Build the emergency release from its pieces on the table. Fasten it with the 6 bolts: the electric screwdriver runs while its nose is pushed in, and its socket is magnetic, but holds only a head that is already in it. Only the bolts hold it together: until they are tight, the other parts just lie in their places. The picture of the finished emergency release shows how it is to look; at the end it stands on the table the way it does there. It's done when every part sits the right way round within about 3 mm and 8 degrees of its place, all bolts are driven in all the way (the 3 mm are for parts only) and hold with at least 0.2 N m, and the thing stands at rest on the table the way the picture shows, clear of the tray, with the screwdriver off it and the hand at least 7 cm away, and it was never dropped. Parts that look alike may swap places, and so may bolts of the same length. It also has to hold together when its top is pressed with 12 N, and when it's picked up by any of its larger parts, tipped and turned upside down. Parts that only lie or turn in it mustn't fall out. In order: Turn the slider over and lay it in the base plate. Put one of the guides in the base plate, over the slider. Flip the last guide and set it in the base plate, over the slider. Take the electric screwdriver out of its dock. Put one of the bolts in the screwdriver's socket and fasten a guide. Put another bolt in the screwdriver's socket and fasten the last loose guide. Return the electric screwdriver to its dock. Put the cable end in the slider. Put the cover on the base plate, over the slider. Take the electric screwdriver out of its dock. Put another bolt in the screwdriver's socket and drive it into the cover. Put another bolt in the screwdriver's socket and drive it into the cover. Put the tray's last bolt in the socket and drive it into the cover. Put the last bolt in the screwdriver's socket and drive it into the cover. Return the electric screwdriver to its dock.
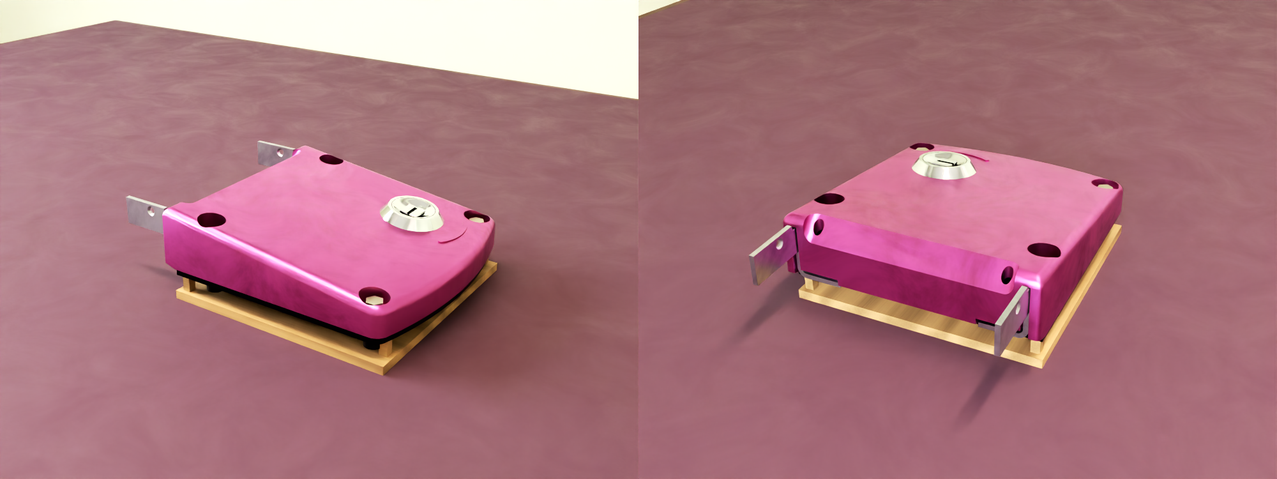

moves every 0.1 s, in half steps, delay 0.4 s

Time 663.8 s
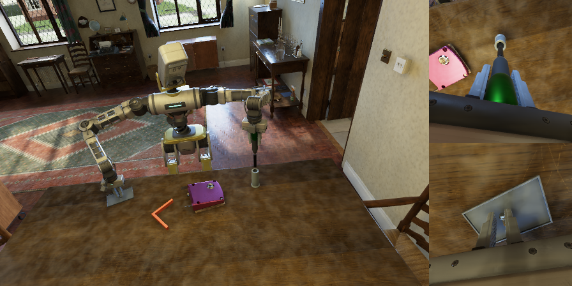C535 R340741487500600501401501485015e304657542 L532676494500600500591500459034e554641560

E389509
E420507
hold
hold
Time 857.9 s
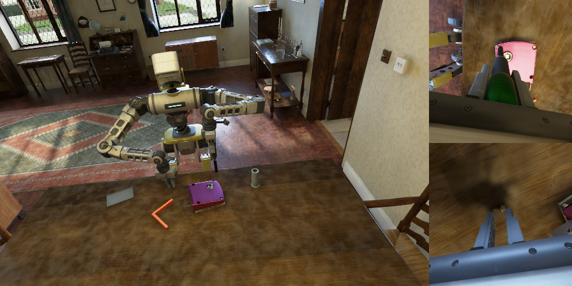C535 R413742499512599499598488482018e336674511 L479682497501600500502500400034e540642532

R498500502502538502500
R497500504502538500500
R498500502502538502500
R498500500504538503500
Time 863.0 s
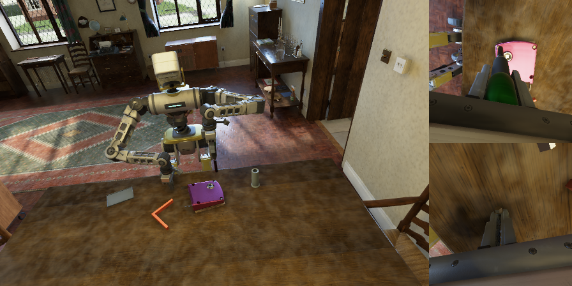C535 R411747501500600500490500400005e341686516 L479682497501600500502500400034e540642532

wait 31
R500494500502500500490 L494498499
R500476500 L480498498
R500460498499500496500 L458496499
R503456496500498490500 L436498497
R505464495503494482500 L421498496
R507480493505490472500 L411496496
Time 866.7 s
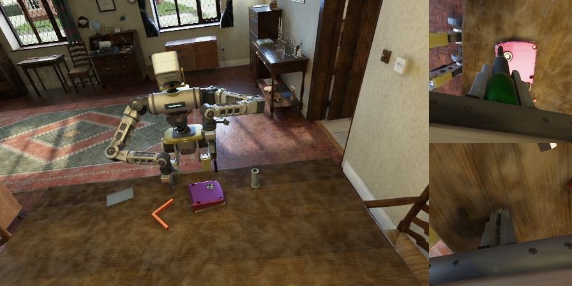C535 R411746501500600501490501400005e341686515 L478682497501600500502500400034e539642531

R505490495504490464500 L405494497e430480449
R503494494505490462500 L403496497e427466454
R505494495507490463500 L405498495
R505494495507490463500 L405500495500500502500
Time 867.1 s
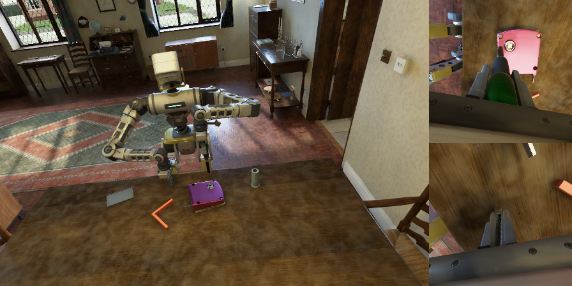C535 R412739500507600501492502400005e338683516 L466682496501600500502500400034e531642523

R505494495505490462500 L405502495
R505490495505490462500 L403500495
R505490495506490465500 L408500494
R505492495506490465500 L416498495
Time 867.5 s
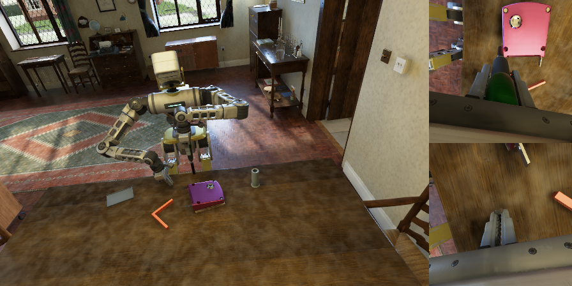C535 R413737499536593508502508400005e326681524 L444681495501600500502500400034e510637511

R505492497505490462500 L431496498
R503492496505490462500 L451496499
R505490497505488462500 L472496499
R507488497505488462500
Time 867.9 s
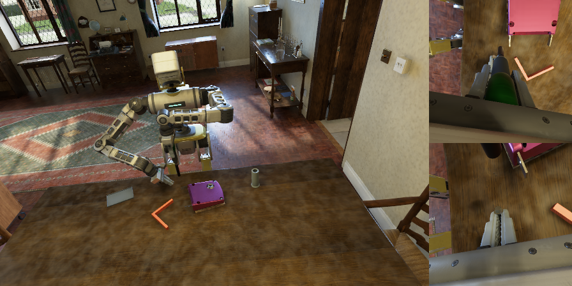C535 R415735497559579515512510401005e322681529 L423682494501600500502500400034e491636506

R505488497504490464500 L498498500
R503490496506490465500
R503490496507488463500
R501488496505488462500
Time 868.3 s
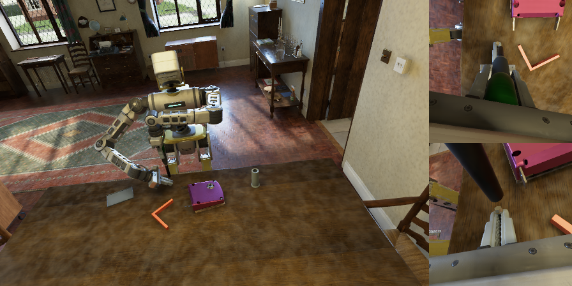C535 R415733496577559523522508403005e322685533 L414681493500600500502500400034e484635506

R499486494504490464500
R499488496504492468500
R498486498505492474500
R498478500502496486500
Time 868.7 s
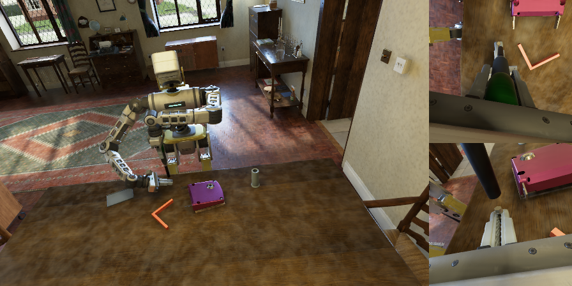C535 R416731496587538530530506405005e325690534 L414681493500600500502500400034e484635506

R500478500501498496500
R500488502
hold
hold
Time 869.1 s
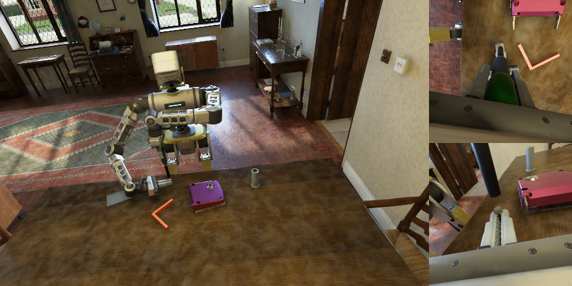C535 R415728495592516537537501407005e332695534 L414681493500600500502500400034e484635506

hold
hold
hold
hold
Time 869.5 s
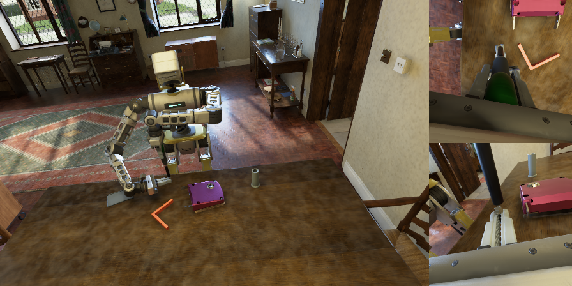C535 R415725495592514538538500408005e331694534 L414681493500600500502500400034e484635506

R500498500
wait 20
R500496498
R501492496498500502500
R501490494497500504500
R501494494499500504500
R498498498
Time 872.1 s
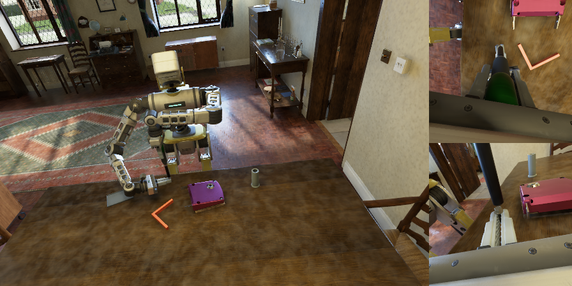C535 R415725495592514538538500408005e331694533 L414681493500600500502500400034e484635506

hold
hold
hold
hold
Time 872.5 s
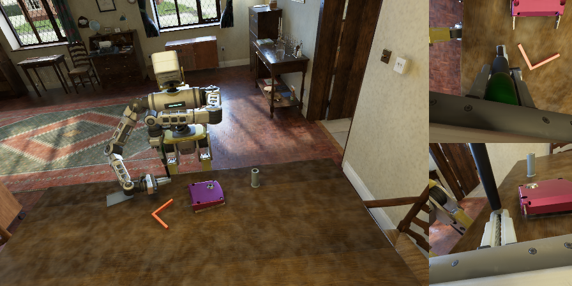C535 R415723494591516538538500408005e330693533 L414681493500600500502500400034e484635506

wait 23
R502500502
hold
hold
hold
hold
hold
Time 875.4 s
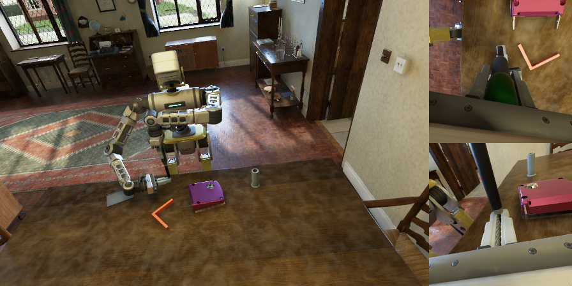C535 R416723494591516538538500408005e330693533 L414681493500600500502500400034e484635506

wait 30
R500498500
R500496502
R500494500
R500496500
R500496500
R500496500
R500496498
R501496496
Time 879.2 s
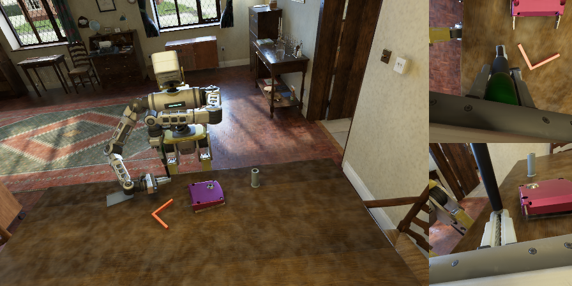C535 R415723494591517538538500408005e330693533 L414681493500600500502500400034e484635506

R502496498
R504494501
hold
R502496502
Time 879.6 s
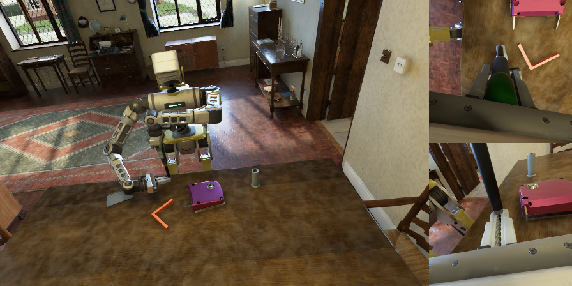C535 R415722494591517538538500408005e330693533 L414681493500600500502500400034e484635506

R500496502
R498496502
hold
R498498500
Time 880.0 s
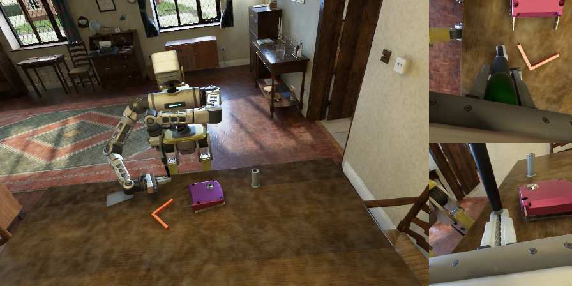C535 R416722494591517538538500408005e330693533 L414681493501600500502500400034e484635506

hold
R500498498
hold
R502496498
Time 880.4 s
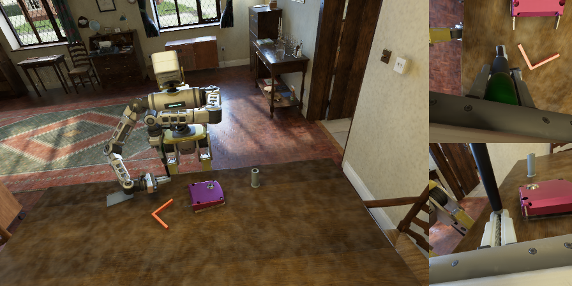C535 R415722494591517537538500407005e330693533 L414681493500600500502500400034e484635506

hold
R500494500
R500494500
R500494500
hold
R500494498
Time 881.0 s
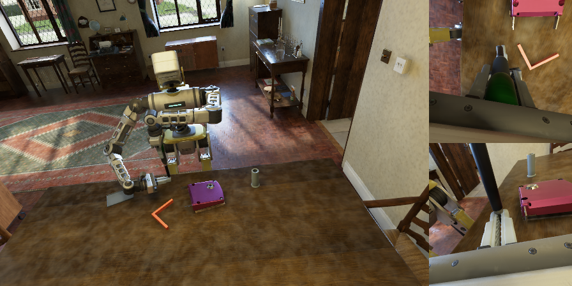C535 R416722494591517538538500408005e330693533 L414681493501600500502500400034e484635506

hold
hold
hold
L500504502
